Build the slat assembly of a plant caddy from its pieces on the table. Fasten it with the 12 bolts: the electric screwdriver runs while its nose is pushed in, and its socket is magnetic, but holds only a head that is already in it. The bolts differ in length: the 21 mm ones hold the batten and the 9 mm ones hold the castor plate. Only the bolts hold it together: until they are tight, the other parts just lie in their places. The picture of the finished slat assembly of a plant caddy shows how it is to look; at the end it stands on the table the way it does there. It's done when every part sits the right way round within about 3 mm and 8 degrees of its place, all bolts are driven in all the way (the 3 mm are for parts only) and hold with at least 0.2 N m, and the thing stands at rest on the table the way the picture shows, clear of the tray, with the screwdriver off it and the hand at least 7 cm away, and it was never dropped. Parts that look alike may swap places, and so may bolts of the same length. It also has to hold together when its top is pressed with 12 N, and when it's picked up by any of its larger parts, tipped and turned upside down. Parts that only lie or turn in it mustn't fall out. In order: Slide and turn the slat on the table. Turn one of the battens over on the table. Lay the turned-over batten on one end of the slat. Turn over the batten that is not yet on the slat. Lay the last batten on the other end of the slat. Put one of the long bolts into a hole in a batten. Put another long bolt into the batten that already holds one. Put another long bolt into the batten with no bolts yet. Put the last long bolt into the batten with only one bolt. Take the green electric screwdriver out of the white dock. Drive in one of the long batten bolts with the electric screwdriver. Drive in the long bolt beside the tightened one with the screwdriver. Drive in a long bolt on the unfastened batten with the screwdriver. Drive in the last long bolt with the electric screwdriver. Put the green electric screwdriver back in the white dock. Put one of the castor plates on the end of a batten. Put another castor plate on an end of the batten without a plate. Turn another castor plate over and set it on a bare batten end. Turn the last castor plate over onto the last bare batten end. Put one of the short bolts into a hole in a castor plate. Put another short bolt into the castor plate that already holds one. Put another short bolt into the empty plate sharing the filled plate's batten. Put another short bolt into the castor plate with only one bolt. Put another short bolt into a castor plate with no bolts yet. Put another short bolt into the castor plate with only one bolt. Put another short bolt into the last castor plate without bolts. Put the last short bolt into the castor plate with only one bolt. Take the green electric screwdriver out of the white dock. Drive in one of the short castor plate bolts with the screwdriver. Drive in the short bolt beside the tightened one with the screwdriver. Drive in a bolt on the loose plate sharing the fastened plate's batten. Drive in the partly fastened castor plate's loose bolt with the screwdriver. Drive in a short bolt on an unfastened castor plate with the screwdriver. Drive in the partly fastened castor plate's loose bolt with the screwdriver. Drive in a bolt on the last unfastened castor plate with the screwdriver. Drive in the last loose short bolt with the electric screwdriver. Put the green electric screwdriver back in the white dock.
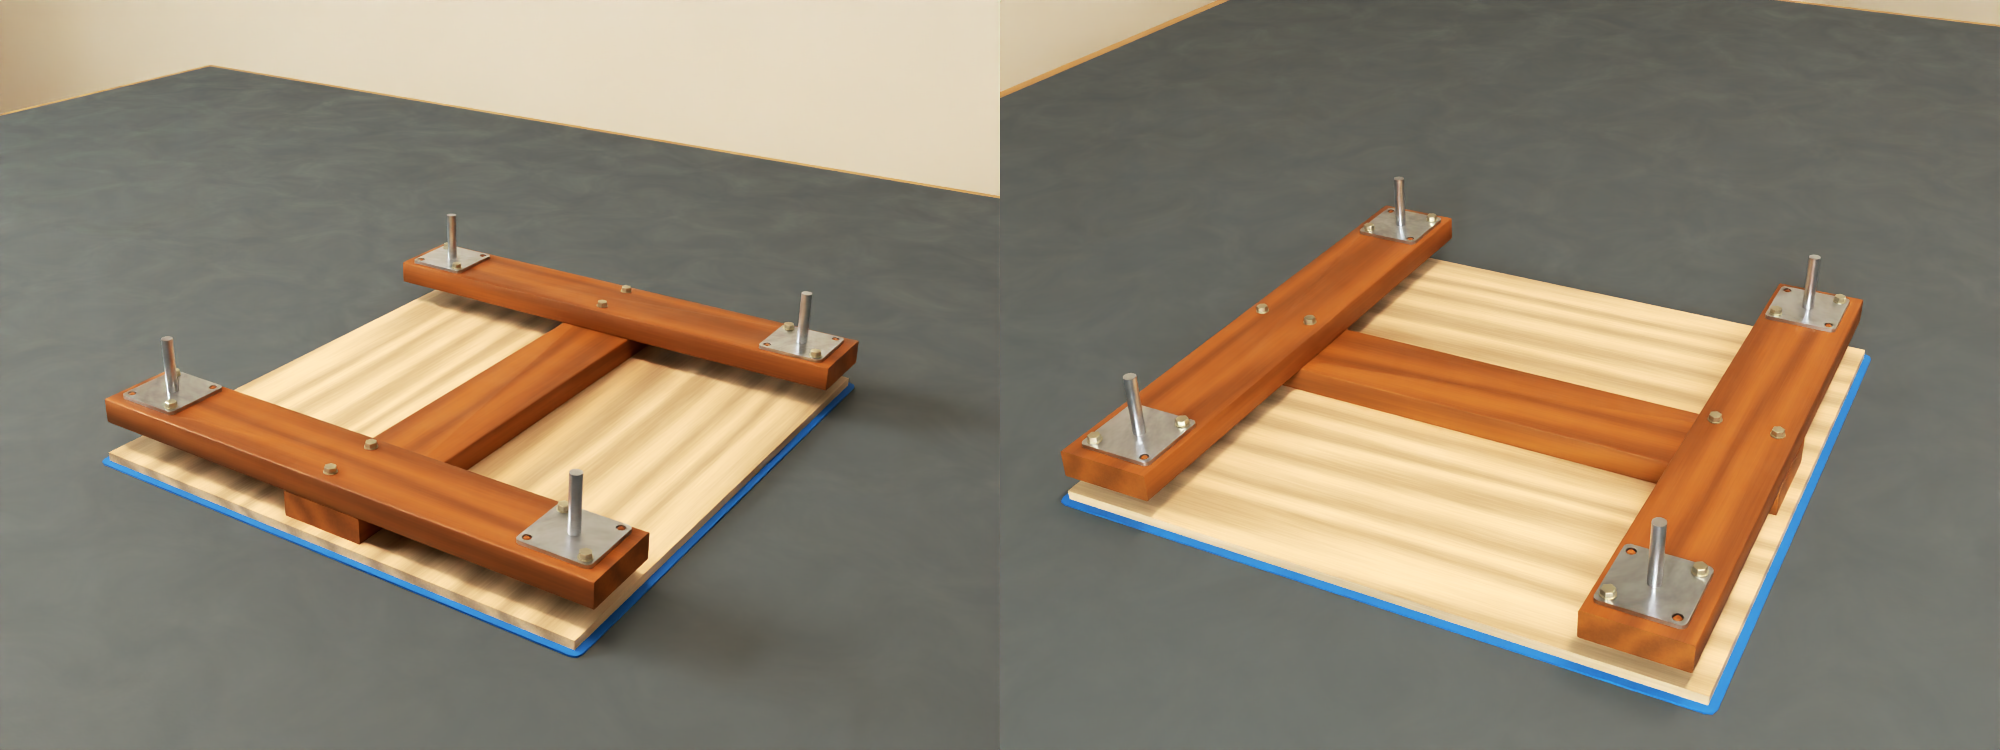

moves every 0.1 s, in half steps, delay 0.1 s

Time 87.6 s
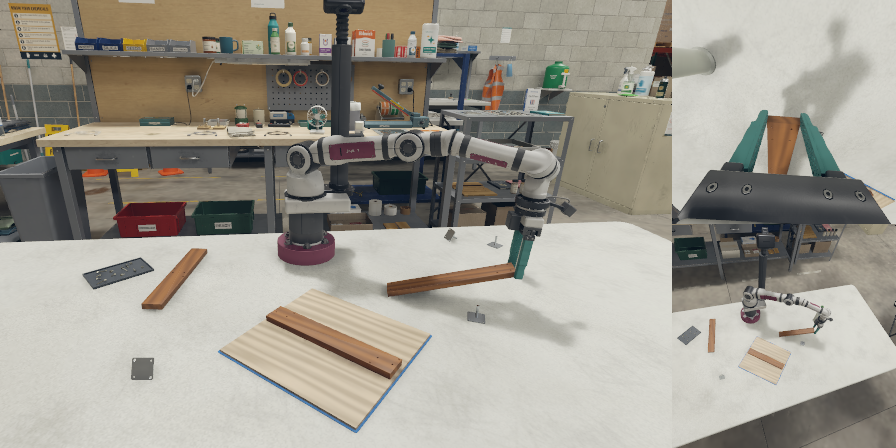C521 R608614460497600500488500401047

R516544499499500494500
R512538498
R510534498
R508530498499500496500
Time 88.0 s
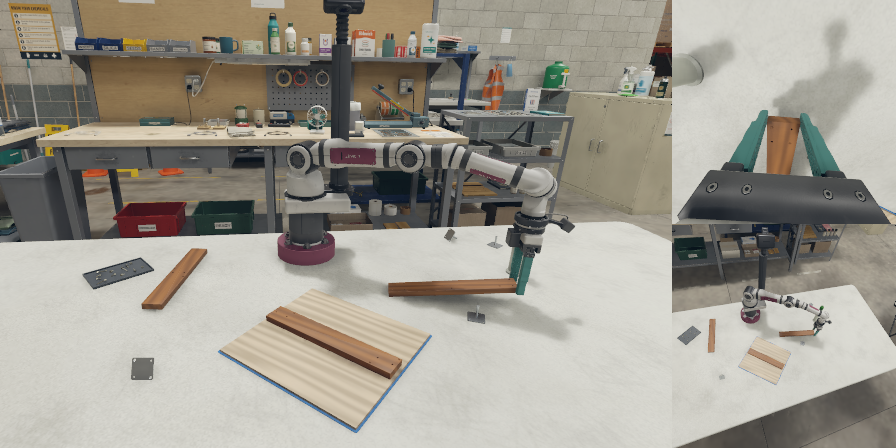C521 R610622460499600500488500401046

R506528499
R506524499
R506518499
R504514499
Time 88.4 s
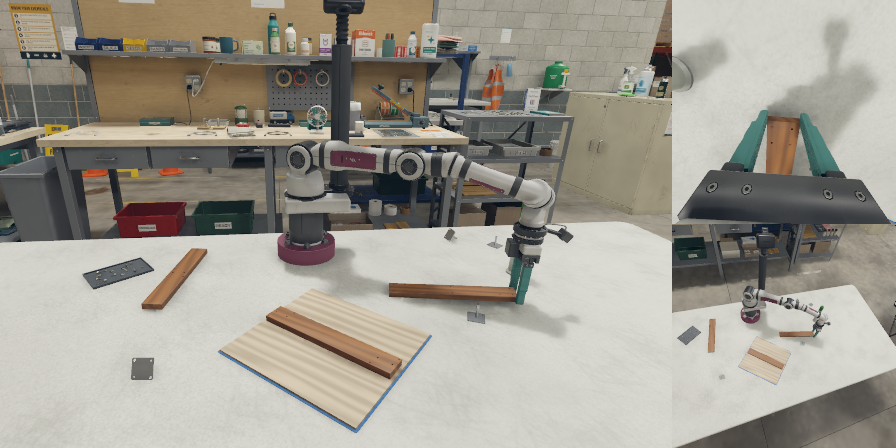C521 R611628460500600500488500401046

R504512497
R502510498
R502506500
R504502499500500498500
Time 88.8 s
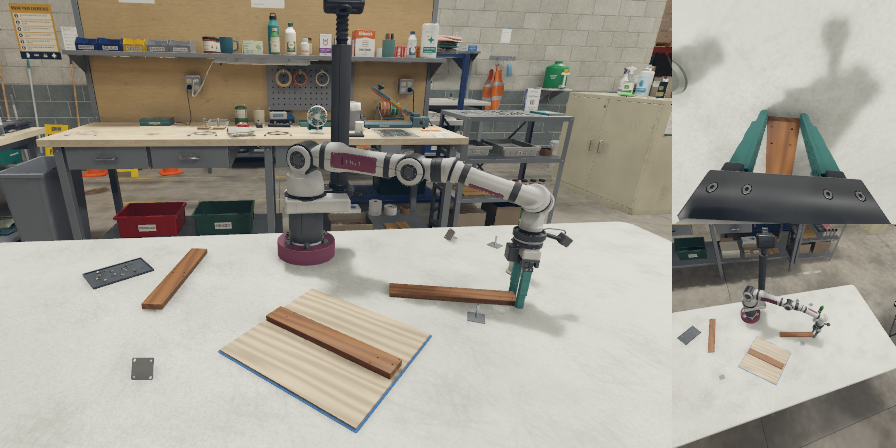C521 R611631460500600500488500401046

hold
hold
R502500500
hold
hold
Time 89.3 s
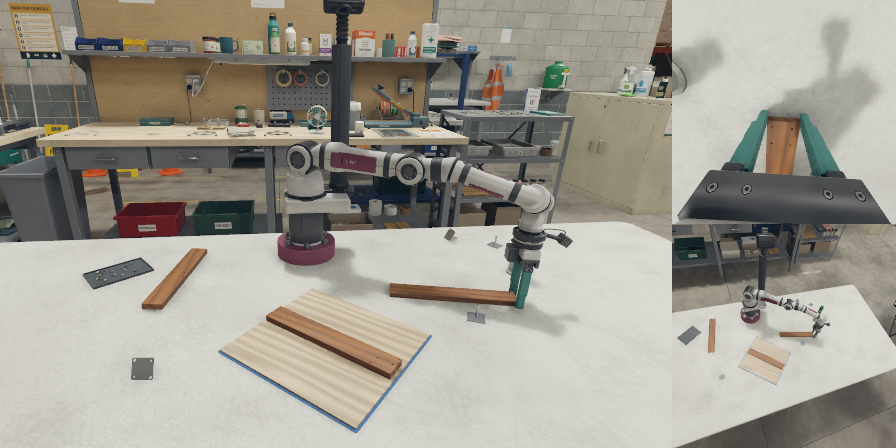C521 R611631460500600500488500401046

R502502500500500500514
hold
hold
hold
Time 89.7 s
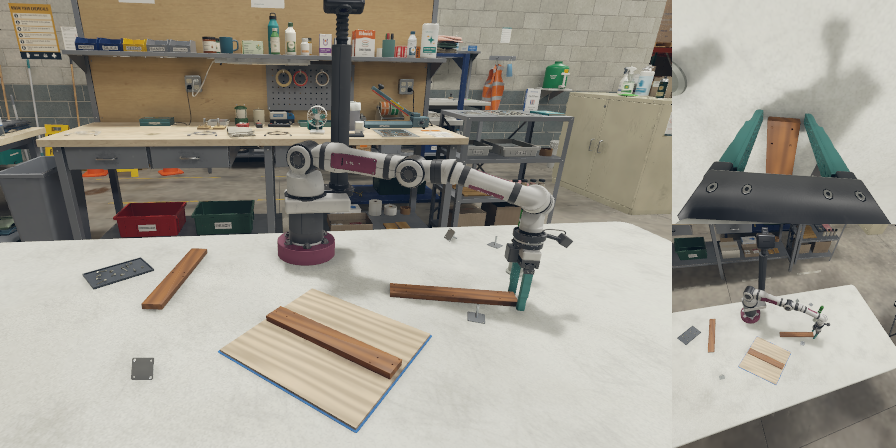C521 R611631460500600500488500401060

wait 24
R500498500
R500496500
R500492498
R500486498
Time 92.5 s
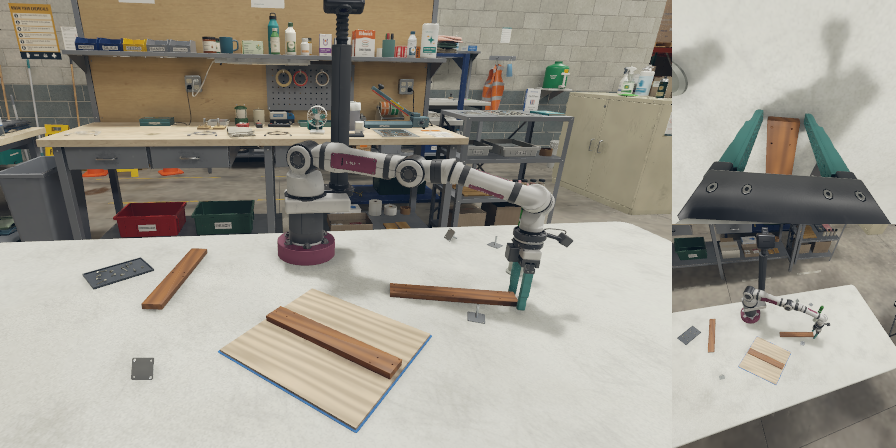C521 R612630460500600500488500401060

R498480500
R492478502500500502500
R486476501501500504504
R474478501503498505500
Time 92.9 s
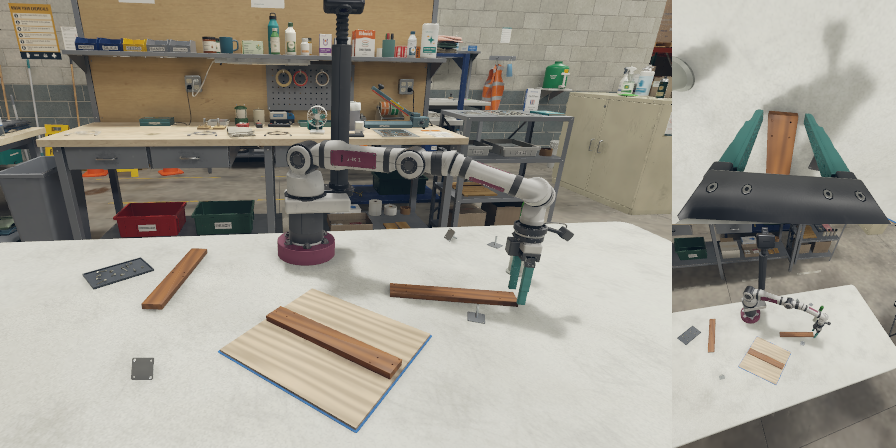C521 R610626460500600500488500401060

R462480502503498505500
R449480502503498505500
R440480504501498506500
R433480504
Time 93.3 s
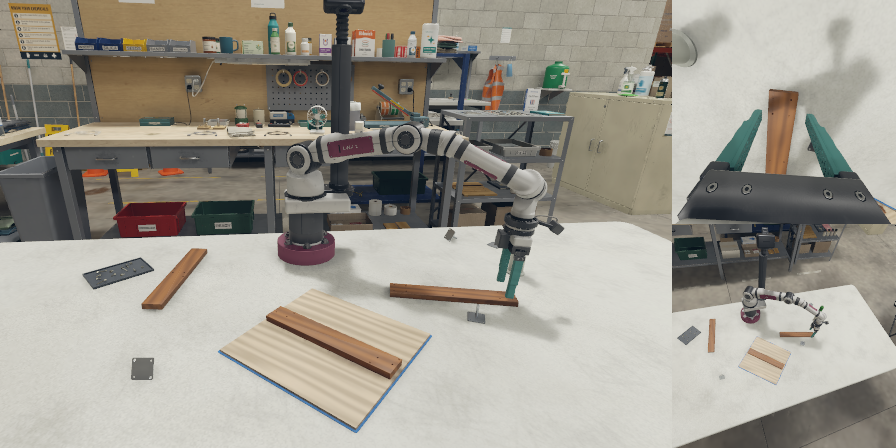C521 R602622460496600502490501401064

R429480505
R426478507500500500500
R424478510500500498500
R429486513500502498500
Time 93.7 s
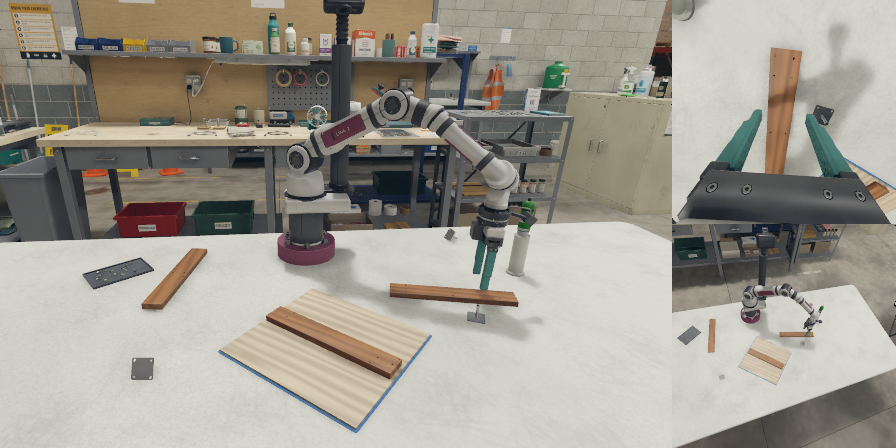C521 R584617462498600501490501401064

R439496513499502496500
R457508509
R473514506500500500500
R486516503
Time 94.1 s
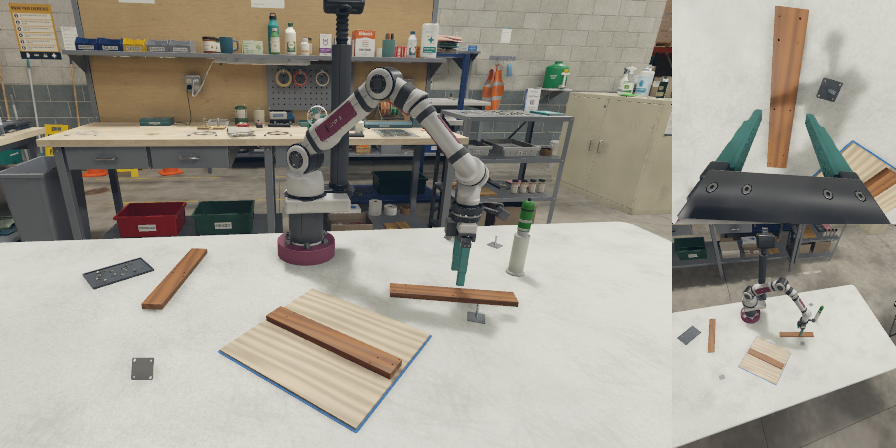C521 R575617464500600500489500401064

R496514503
R500510502
R500504500
hold
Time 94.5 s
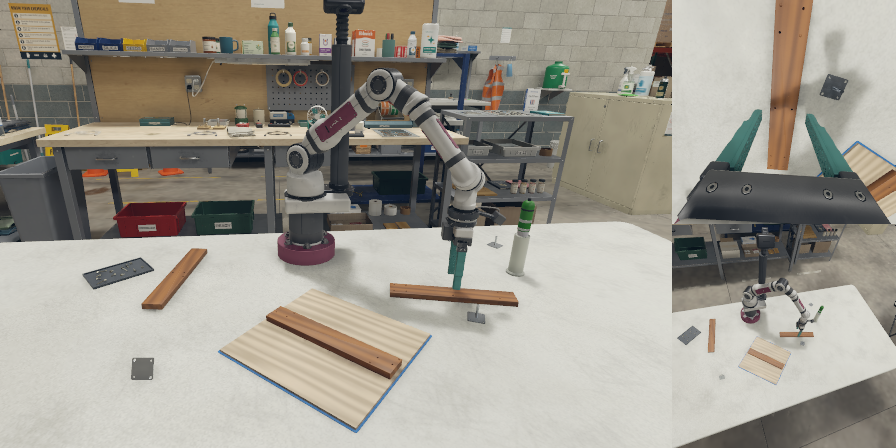C521 R574620464500600500489500401064

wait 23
R500504500
R500510502
R500518502
R500526502500500498494
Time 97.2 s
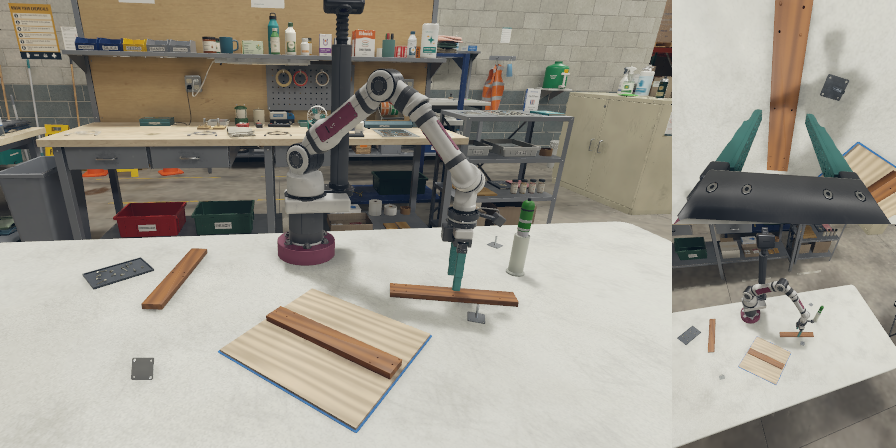C521 R574621464500600500489500401064

R502528500
R500526500
R500522498
R500520498
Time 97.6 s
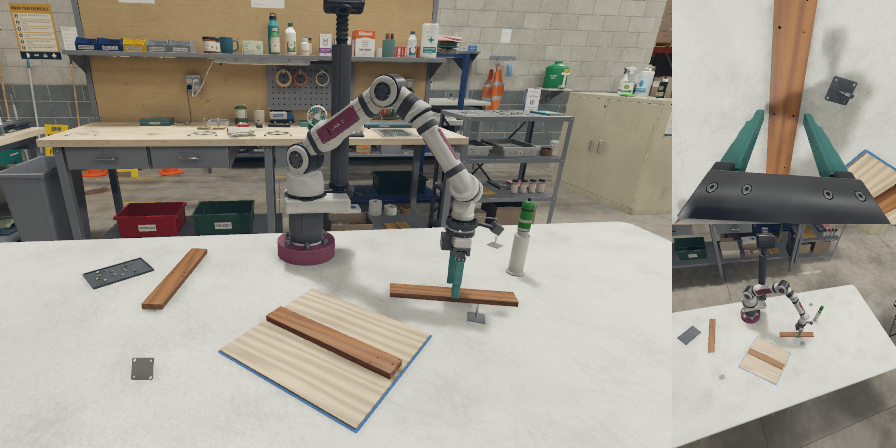C521 R574627464501600500489500401058

R500514500
R500508500
R500504500
R500502500
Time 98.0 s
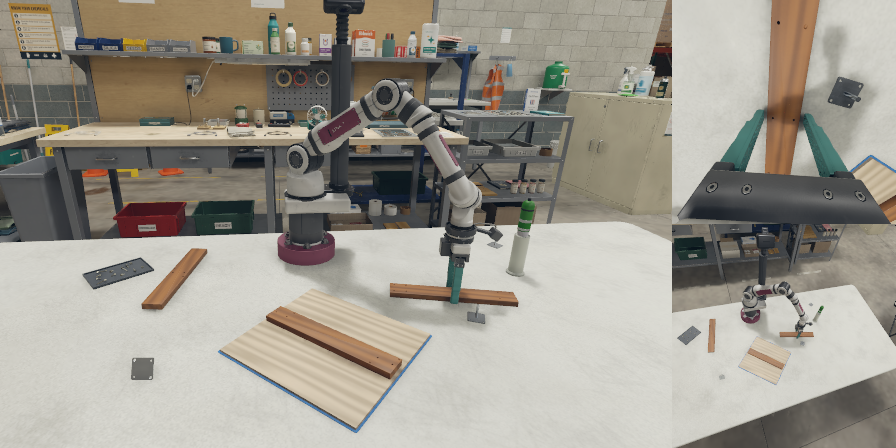C521 R574630464501600500489500401058

R500502500500500500460
R500500500500500500460
R500500500500500500460
R500500500500500500460
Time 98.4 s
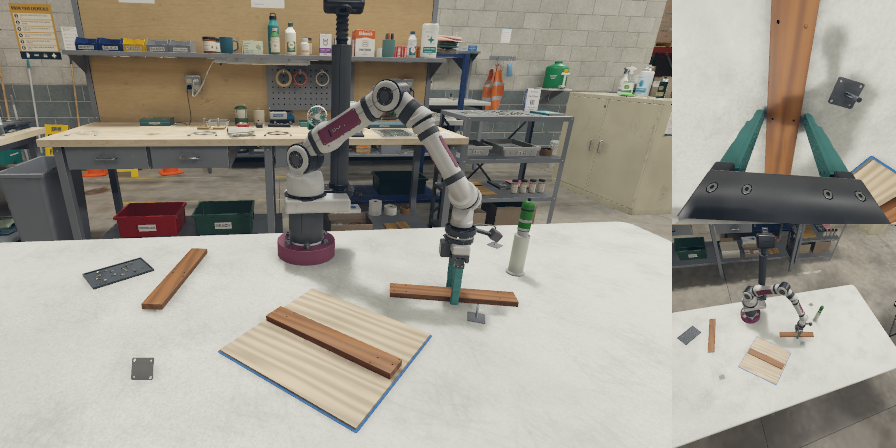C521 R574630464501600500489500401048

R500500500500500500490
R500500500500500500490
R500500500500500500490
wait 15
R500496502
R502490502
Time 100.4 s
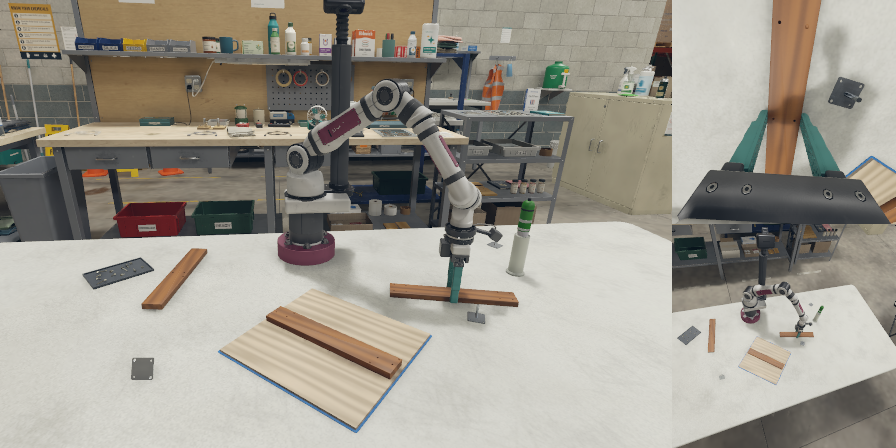C521 R574630464501600500489500401046

R502482498
R496474493500498500500
R486470482500492502500
R477472470500484502500
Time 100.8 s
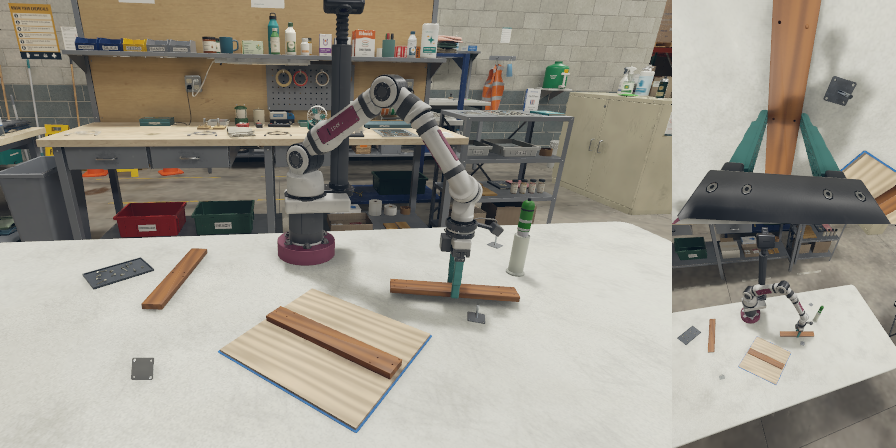C521 R573626463501600500490500400046

R466472456500476502500
R454476446501470504500
R447478442503468504500
R442480439502466502500
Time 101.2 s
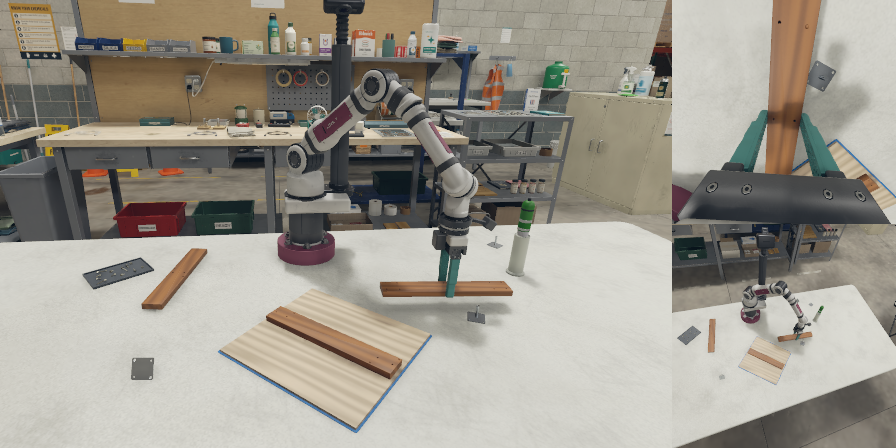C521 R565620453500600501510501401046

R442484437502466502500
R439486435502466502500
R439488431500464502500
R438492429500464500500
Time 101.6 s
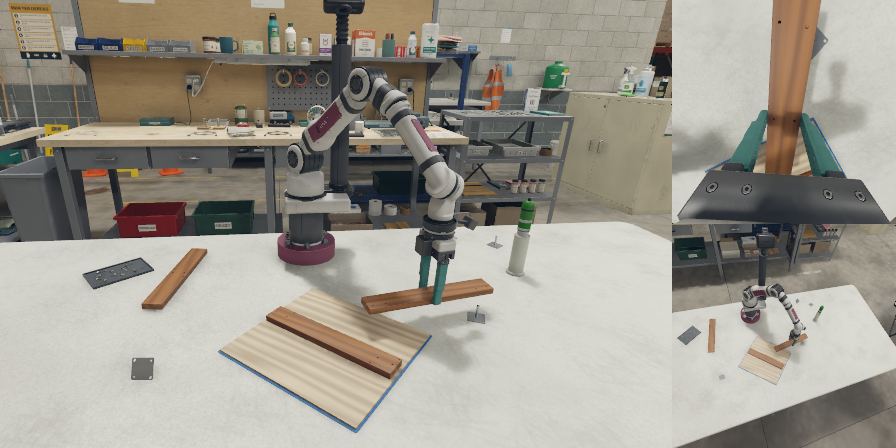C521 R552617439499600503536503407046

R438496427500464500500
R435498426500466500500
R435498426498466498500
R435498426498466498500
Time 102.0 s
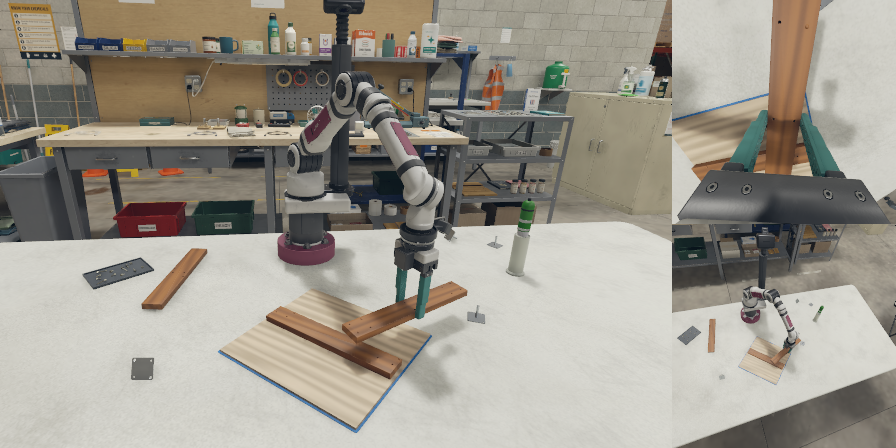C521 R539616424500600504559503419046

R436500428496466499500
R437504432496468499500
R447510444496474499500
R458518458496480501500
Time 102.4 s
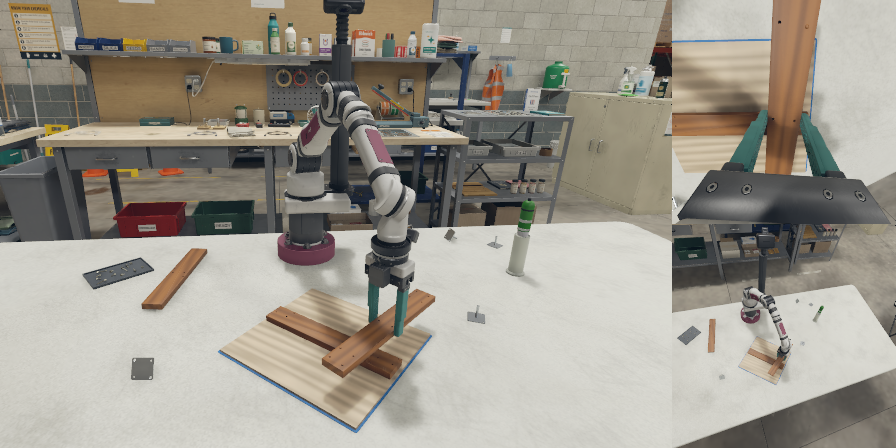C521 R525616409501600502577500437046

R474524475498488500500
R487526486498494500500
R494520493
R499514496
